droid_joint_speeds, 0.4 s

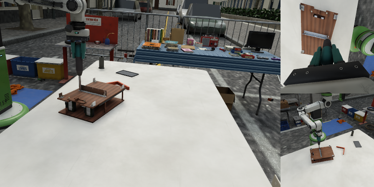R joints 97 82 -99 105 -101 83 93, 643 -288 1016, 1 0 -100, -99 -12 -1, 32. Torso joints 544. Base. Camera 1051 -1332 1266, -9 93 -36, 99 13 7

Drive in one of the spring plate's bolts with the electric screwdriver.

[0.00, 0.02, 0.03, 0.02, 0.03, 0.02, 0.01, 1.00, 0.000, 0.000, 0.000, 0.000]
